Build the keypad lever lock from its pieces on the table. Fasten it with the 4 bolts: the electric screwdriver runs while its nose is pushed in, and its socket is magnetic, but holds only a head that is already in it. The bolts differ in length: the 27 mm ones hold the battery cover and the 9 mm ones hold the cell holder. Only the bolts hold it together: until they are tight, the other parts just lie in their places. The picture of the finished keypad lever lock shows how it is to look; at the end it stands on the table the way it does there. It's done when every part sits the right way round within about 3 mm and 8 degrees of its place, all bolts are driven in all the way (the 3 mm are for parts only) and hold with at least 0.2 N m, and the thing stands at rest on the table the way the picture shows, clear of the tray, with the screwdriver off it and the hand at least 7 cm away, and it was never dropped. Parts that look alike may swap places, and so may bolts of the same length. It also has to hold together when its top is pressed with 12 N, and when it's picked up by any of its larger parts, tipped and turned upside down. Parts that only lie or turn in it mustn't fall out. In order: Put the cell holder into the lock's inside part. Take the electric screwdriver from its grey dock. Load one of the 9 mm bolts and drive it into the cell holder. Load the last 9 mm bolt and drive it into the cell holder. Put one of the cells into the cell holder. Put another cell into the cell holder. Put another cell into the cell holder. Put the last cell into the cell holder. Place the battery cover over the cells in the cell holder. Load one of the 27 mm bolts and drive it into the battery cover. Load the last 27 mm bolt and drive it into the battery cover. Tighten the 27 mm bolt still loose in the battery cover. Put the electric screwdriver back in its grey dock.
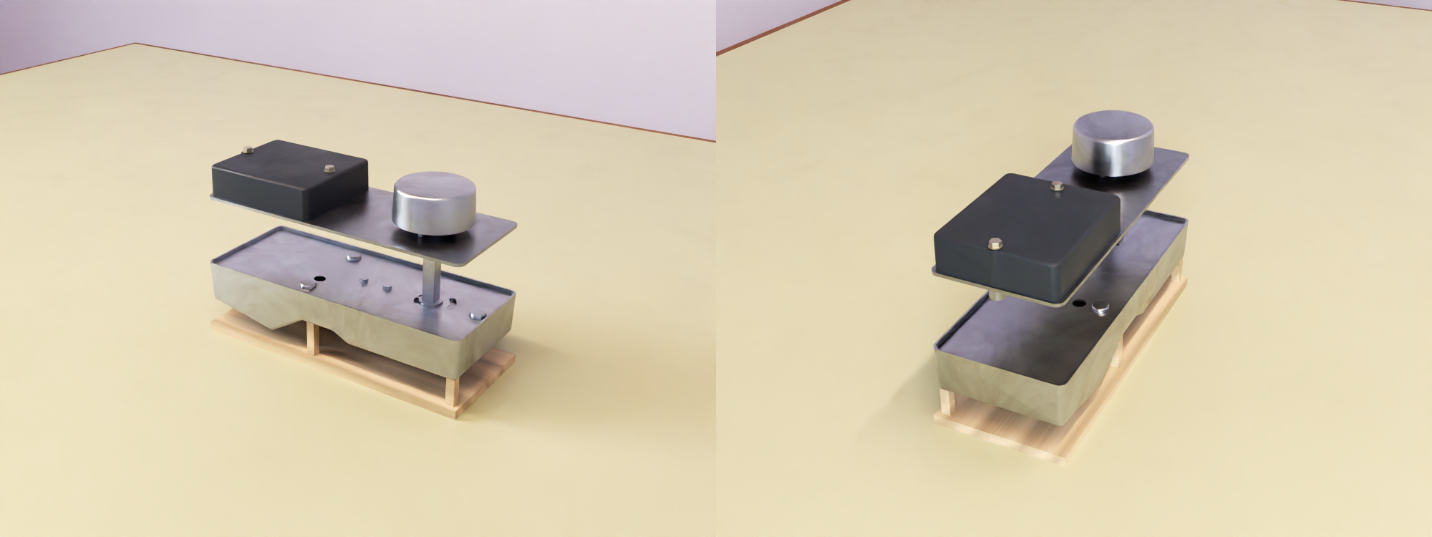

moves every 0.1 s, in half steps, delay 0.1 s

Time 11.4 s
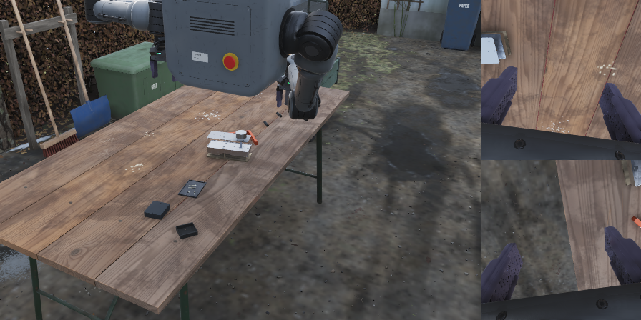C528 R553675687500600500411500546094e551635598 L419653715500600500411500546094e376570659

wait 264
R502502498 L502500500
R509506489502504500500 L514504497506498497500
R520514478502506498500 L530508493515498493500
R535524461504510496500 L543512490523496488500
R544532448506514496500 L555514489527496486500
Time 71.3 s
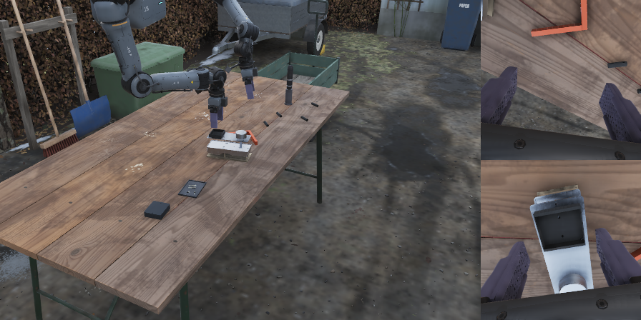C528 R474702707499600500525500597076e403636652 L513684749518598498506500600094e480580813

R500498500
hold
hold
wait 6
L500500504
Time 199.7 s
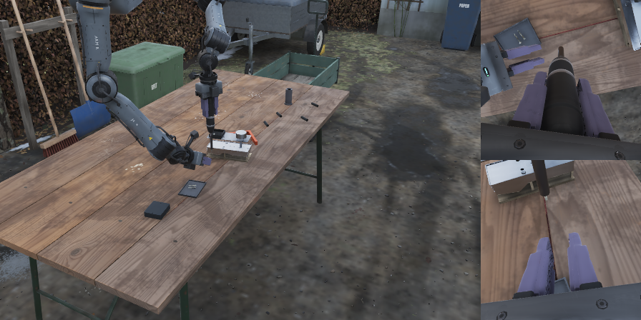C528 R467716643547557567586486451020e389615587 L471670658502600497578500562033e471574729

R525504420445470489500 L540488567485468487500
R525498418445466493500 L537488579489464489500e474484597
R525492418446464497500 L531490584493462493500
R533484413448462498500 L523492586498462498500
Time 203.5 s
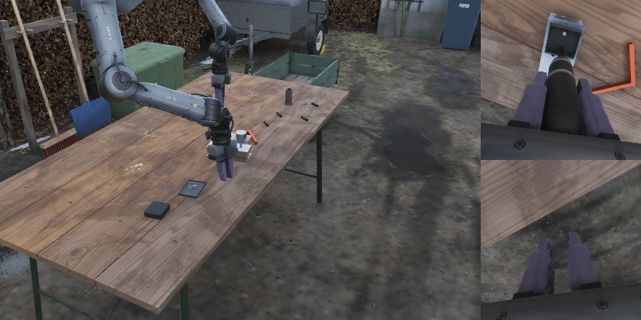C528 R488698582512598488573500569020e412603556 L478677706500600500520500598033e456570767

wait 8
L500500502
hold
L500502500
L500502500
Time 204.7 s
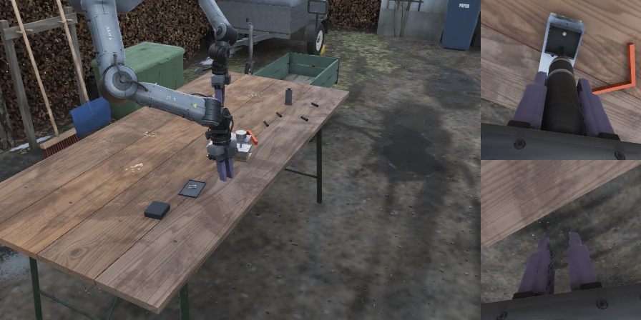C528 R488698582512598488573500569020e412603556 L478677706500600500520500598033e456571767

L500504500
L500506502
L500508502
L500510500
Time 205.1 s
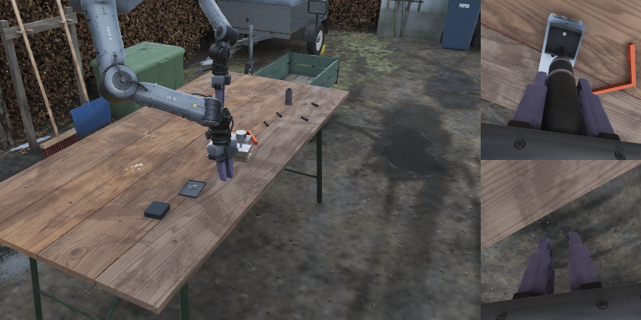C528 R488698582512598488573500569020e412603556 L478677706500600500520500598033e456571767

hold
hold
hold
L498506502e504498498
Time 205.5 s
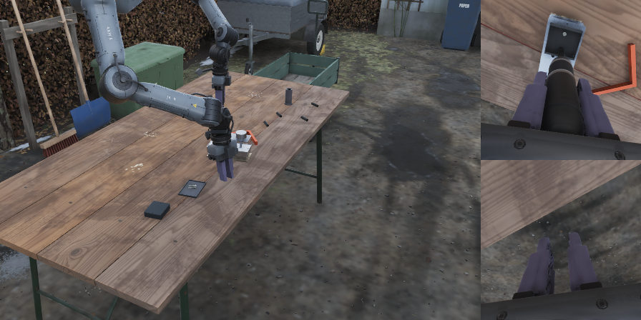C528 R488698582512598488573500569020e413603556 L478678706499600500520500598033e456571767

hold
L500506500
hold
L498508500
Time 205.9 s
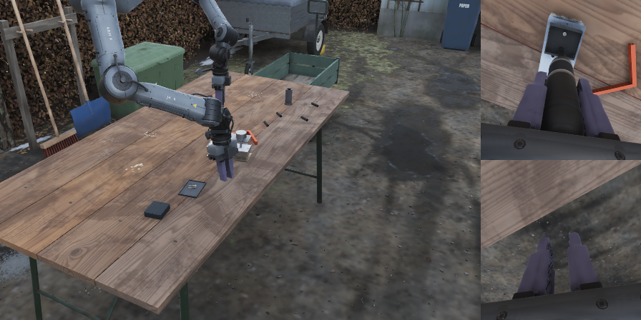C528 R488698582512598488573500569020e412603556 L478678706499600500520501598033e456571766

hold
hold
hold
hold
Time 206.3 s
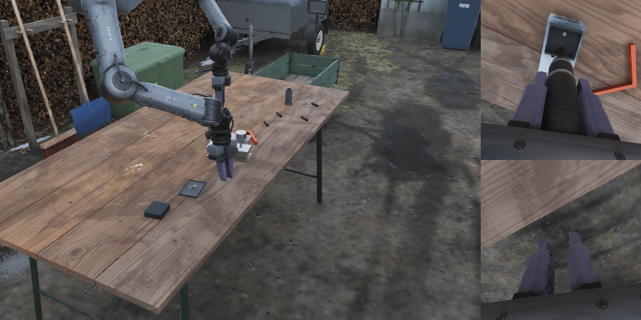C528 R488698582512598488573500569020e412603556 L478678706500600500520500598033e456571766

hold
hold
L498508502
hold
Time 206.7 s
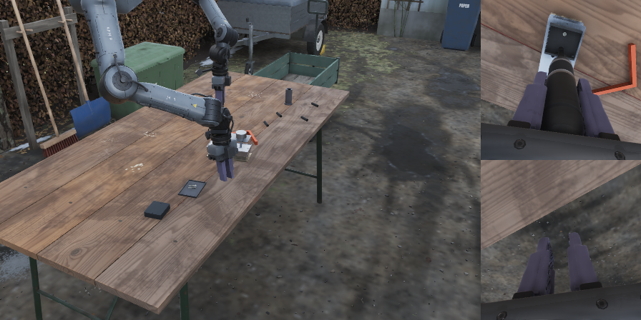C528 R488698582512598488573500569020e412603556 L478678706500600500520500598033e456571766

R500500500
hold
hold
L498508500
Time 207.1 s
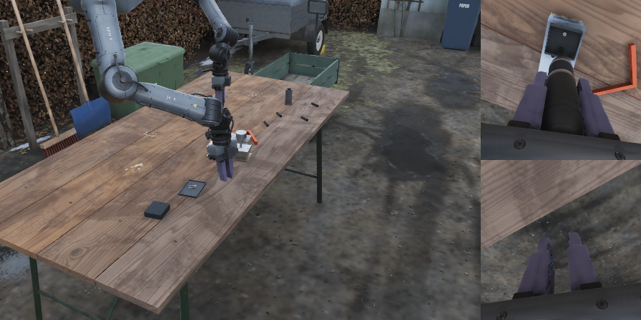C528 R488698582512598488573500569020e413603556 L478679706500600499520501598033e456571767

hold
hold
hold
hold
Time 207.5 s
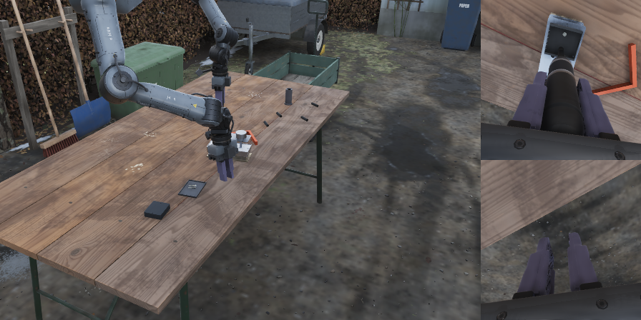C528 R488698582512598488573500569020e413603556 L478679706500600500520500598033e456571766

hold
hold
hold
hold
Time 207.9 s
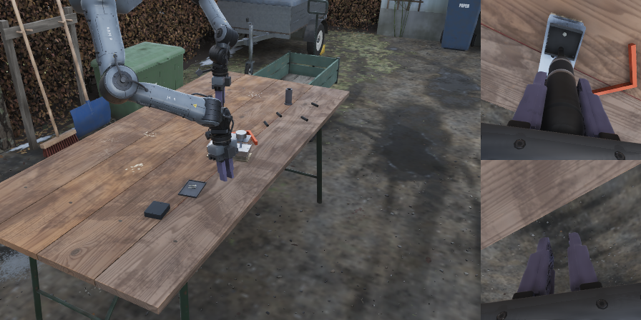C528 R488698582512598488573500569020e413603556 L478679706500600500520500598033e456571766

hold
L498508500
hold
hold
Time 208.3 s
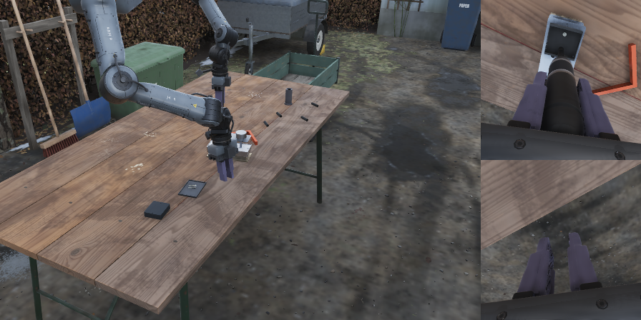C528 R488698582512598488573500569020e413603556 L478679706500600500519500598033e456571766

hold
hold
L500508502
hold
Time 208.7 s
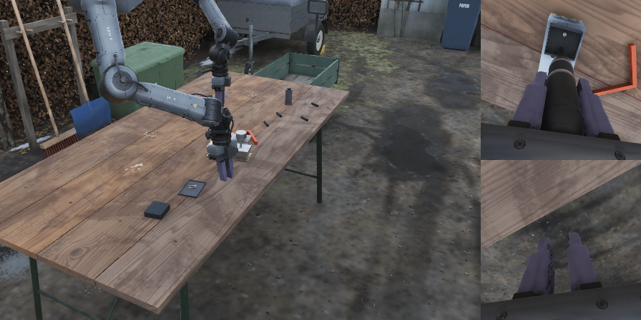C528 R488698582512598488573500569020e413603556 L478679706500600500520500598033e456571766

hold
hold
hold
hold
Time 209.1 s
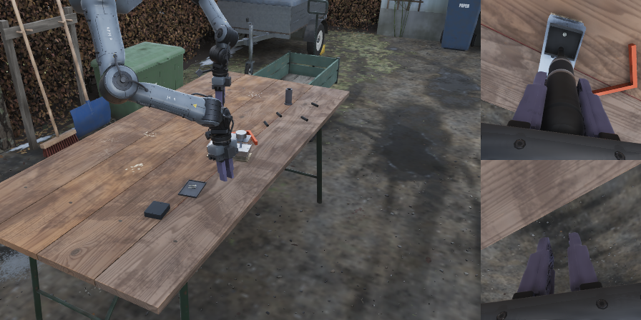C528 R488698582512598488573500569020e413603556 L478679706499600499520501598033e456571766

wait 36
R499502494500498502505 L498500500
R496504480502496502500 L498486500
R493504462504496504517e500488478 L502472504502498498500
R487506441504494506500 L507460509499492494500
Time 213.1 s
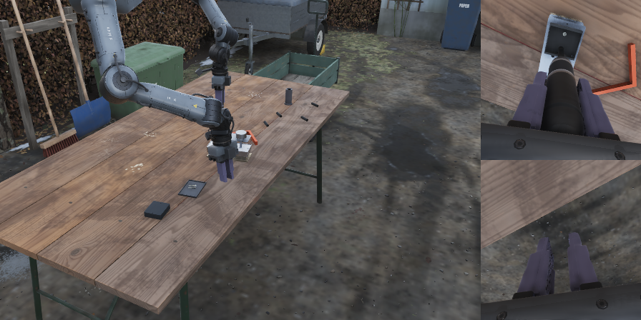C528 R488698580512599488572500570020e413603555 L478678706500600500520500598033e456571767

R488506427506492505528 L518458527499484488500
R483510419509490507500 L533466553498472478500
R483514413509490509512 L543476575499462470500
R486514411507490509500 L542484589501456468500e447474561
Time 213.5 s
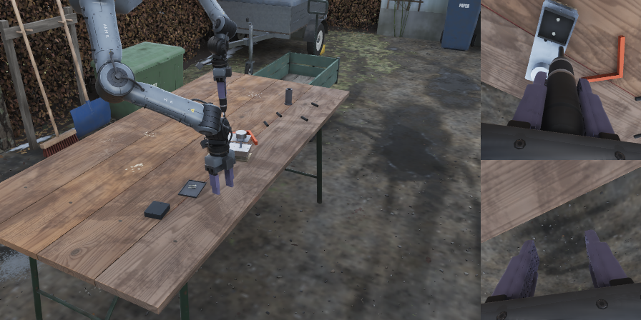C528 R485700565507600494567500574054e412599548 L482670712510600500507499600033e452566775

R487514415507490507500 L536490595501454470500
R490510427506492505503 L529492602504454474500
R489508445504494506500 L518494599506458477500
R495504464502496504500 L511496587507464483500e468482525
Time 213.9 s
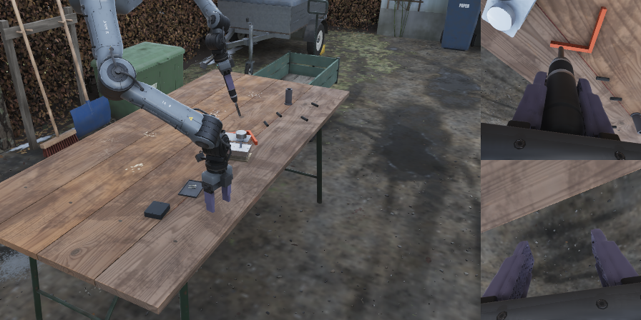C528 R482703547502600499562499579066e415595544 L490667733530595509473500596033e440561787

R496502480 L508498566505472488500
L504500544503482492500
L498502524502490496500
hold
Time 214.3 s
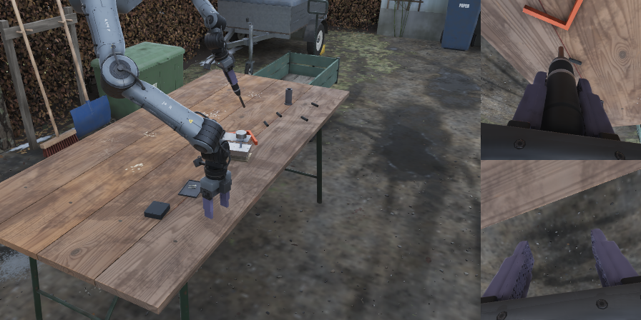C528 R481704542500600501561500580066e417594544 L492667748537591519453500588033e435559791

R502500500 L502498502
hold
hold
hold
B500499501
